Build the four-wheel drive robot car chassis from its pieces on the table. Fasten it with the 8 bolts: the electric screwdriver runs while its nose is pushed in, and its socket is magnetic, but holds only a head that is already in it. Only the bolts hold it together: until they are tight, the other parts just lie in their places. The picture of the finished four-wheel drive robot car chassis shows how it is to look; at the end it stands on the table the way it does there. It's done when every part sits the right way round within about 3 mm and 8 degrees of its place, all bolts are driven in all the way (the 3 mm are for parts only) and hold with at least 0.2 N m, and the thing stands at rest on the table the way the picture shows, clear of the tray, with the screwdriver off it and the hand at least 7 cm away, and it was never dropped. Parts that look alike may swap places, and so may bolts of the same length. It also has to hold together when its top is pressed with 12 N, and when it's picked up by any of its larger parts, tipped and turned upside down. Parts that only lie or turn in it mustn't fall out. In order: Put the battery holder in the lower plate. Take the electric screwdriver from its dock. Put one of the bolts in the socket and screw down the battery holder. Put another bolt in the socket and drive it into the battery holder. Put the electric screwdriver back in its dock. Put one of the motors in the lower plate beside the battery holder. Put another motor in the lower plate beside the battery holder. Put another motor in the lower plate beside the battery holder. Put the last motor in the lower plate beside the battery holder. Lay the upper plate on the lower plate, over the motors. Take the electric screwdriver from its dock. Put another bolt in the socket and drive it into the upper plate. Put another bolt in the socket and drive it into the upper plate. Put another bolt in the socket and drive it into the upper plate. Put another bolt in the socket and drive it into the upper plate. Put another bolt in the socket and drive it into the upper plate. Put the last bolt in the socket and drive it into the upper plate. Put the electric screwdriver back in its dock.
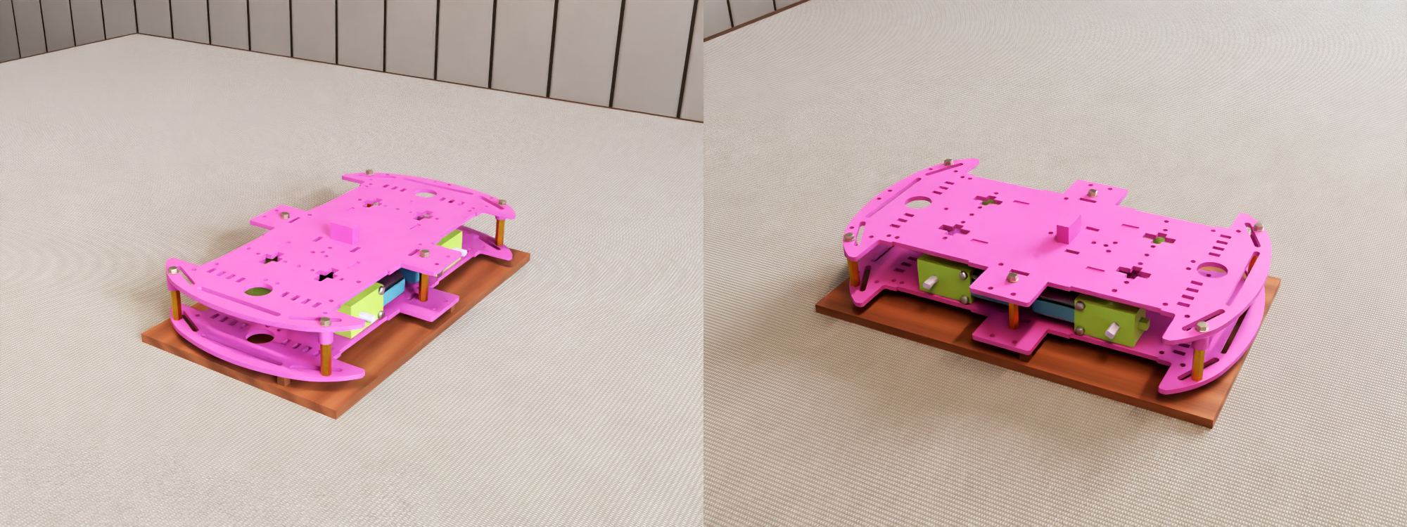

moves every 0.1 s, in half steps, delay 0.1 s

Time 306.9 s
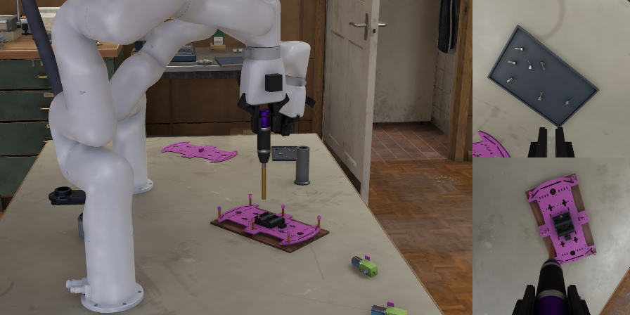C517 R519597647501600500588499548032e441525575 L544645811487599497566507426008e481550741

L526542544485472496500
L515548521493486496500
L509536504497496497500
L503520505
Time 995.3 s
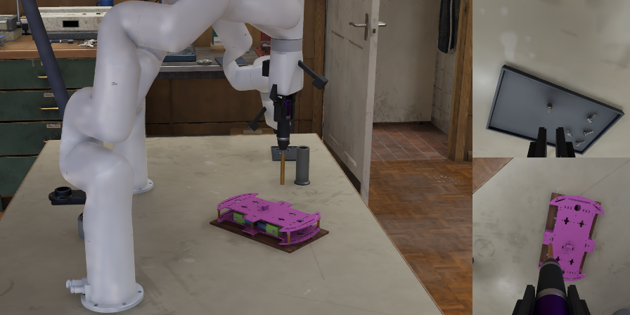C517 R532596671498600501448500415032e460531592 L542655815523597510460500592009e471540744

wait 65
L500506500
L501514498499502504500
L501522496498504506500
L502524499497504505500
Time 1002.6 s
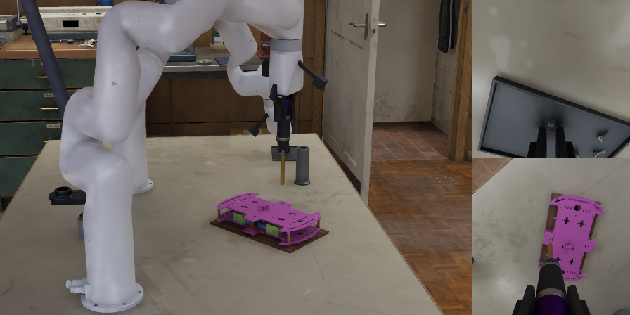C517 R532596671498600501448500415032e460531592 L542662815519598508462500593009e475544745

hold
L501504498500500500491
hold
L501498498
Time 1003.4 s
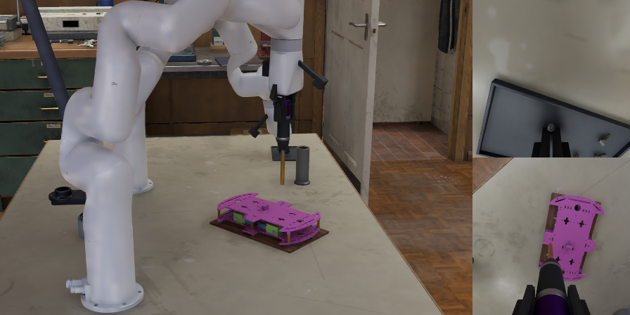C517 R532596671498600501448500415032e460531592 L542662814519598508462500593002e475544745

hold
hold
hold
hold
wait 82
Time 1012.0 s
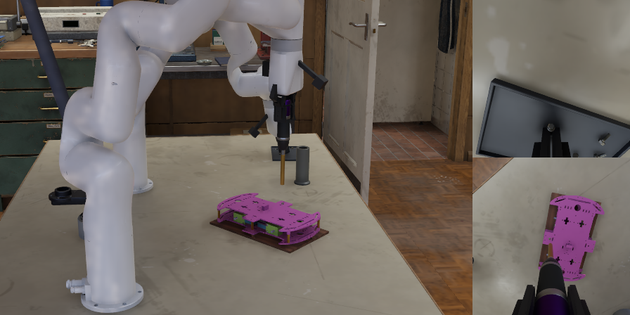C517 R532596671498600501448500415032e460531592 L542662814520598508462500593002e475544745

R501498502501498498500 L498498499
R502498509501492498500 L498486499
R504496518500484500500 L493470494500508500500
R506494533500470500500 L480458482498524499500
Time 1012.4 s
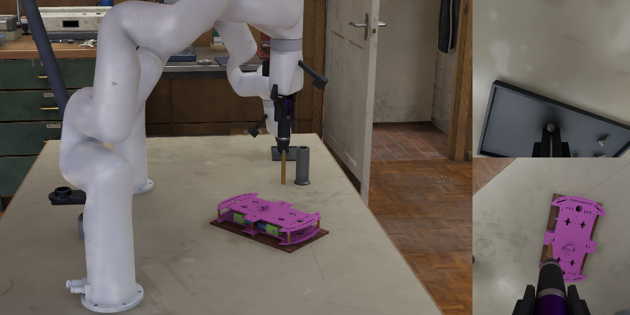C517 R532596672499600501452501412032e461531594 L542660814520598508463500593002e473542745

R509492544500460500500 L463460469498540499500
R509492552500454500500 L452472461499554498500
R513490551500452500500 L446484453499564496500
R512492542500460500500 L442492452497566495500
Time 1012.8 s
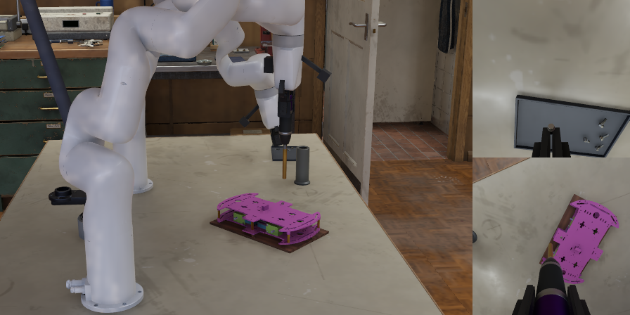C517 R535594683499600500486500401032e468537601 L532652805523597498503501600002e459534745

R506494533502468501500 L446488455498564493500
R502496523500478500500 L450488456498564491500
R503496513501488498500 L452490454501566488500
R500498506 L453488459502564486500
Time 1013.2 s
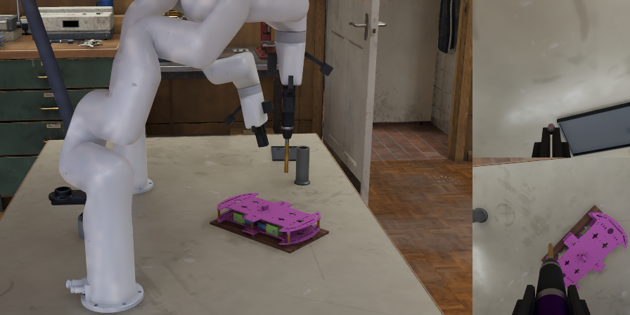C517 R536593688499600500503500400032e471540605 L522650797525596488545500589002e446528746

L452486461500564485500
L454486461500562485500
L459488460503562482500
L466488458504562478500
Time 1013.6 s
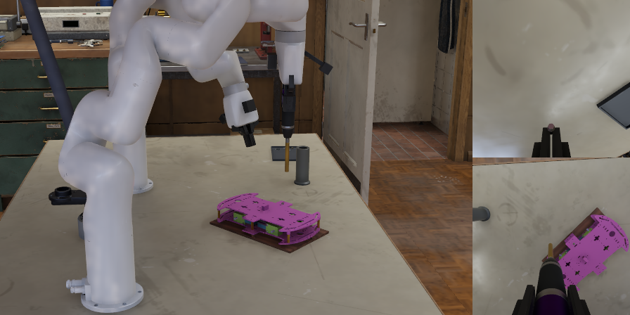C517 R536593689499600501504501400032e471540605 L511647787528593476581491558002e434526745

L473488460502562478500
L482490458502560478500
L489490456503560474500
L498494454503560472500
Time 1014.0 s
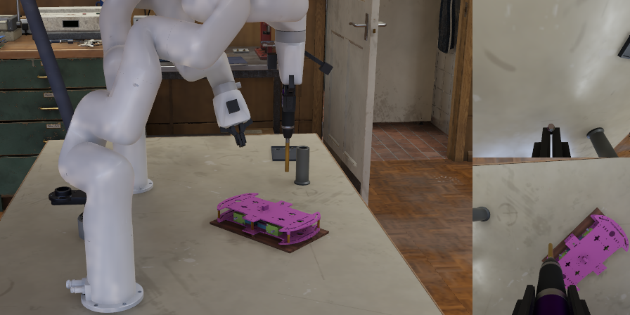C517 R536593689499600501504501400032e471540605 L506645778530588465595473514002e426525744

L506496454503558472500
L513496450504558470500
L520496449505556466500
L523498450505554464500
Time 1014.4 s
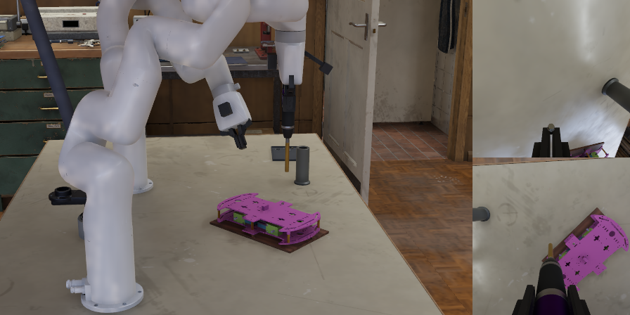C517 R536593689499600501504501400032e471540605 L508644766532582452580450467002e426525744

L524500446505554464500
L524498446504552462500
L524498442504552460500
L523500444505550458500
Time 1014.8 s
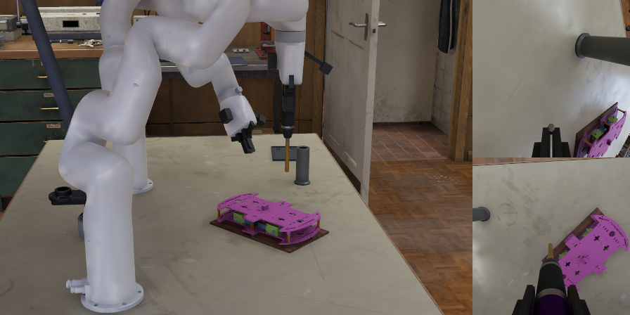C517 R536593689499600501504501400032e471540605 L513644755533576443548435441002e431526744

L525504445505548456500
L525506443505546456500
L526506439506548454500
L525506438506546452500
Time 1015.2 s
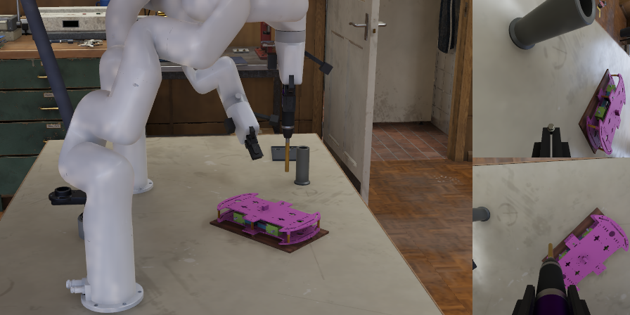C517 R536593689499600501504501400032e471540605 L519645742534567434501430429002e438526743

L523508438507544450500
L521508435507542450500
L519510435506540448500
L518510432506540448500
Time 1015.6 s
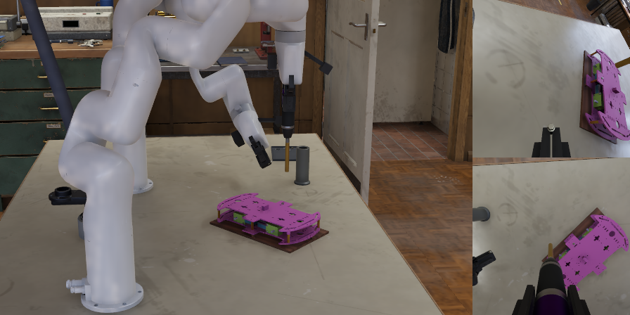C517 R536593689499600501504501400032e471540605 L525647727534557425447446435002e447528741

L518508432506538446500
L518504430506536446500
L517506426506534446500
L518506422505528450500
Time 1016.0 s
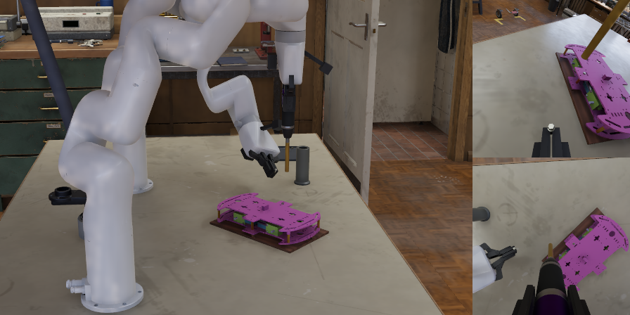C517 R536593689499600501504501400032e471540605 L529648711533547418415478453002e454531738

L518508422503524455500
L520504431503514472500e524512473
L519502445502506486500
L515500460
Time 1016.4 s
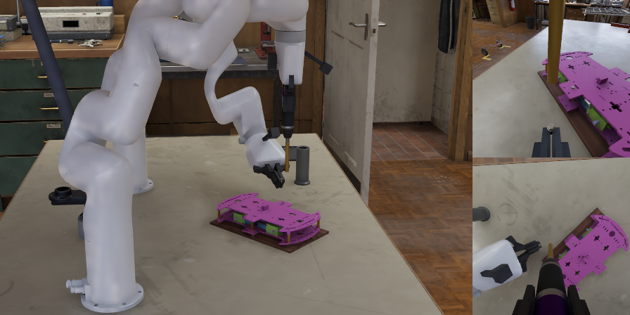C517 R536593689499600501504501400032e471540605 L533649697533541415407499464002e460533733

L508502477
hold
L501500498
hold
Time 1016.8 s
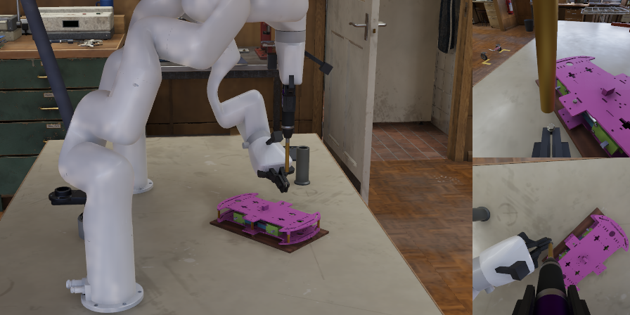C517 R536593689499600501504501400032e471540605 L534649692533541415407500464002e460534732

hold
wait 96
R500504500
R500514500499502502500
R500522500
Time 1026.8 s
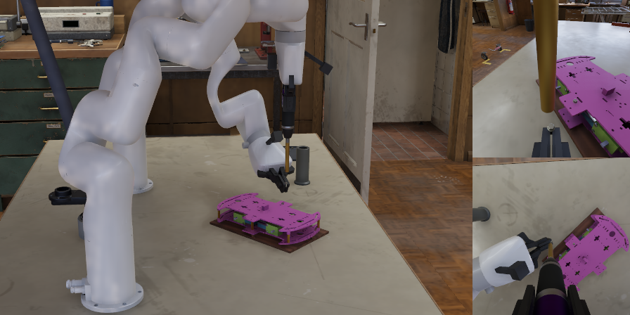C517 R536595689499600501503501400032e471540605 L534649693533541415407500464002e460534732

R500526500498504499500
R500522500
R500514500
R500506500500500500500
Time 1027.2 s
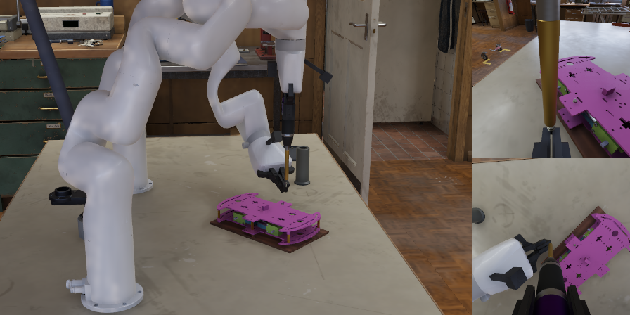C517 R536600689499600500501500400032e471540605 L534649693533541415407500464002e460534732

R500504500
R498504499500494500500
R501502498500480500500
R502498501500482500500e509502496
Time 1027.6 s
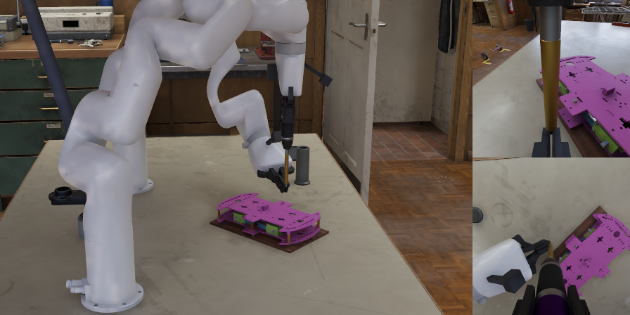C517 R536601689499600500505500400032e471540605 L534649692533541415407500464002e460534732

R501496502500502500500
R500498500500520500500
R498498499500532500500
R496498499500526500500
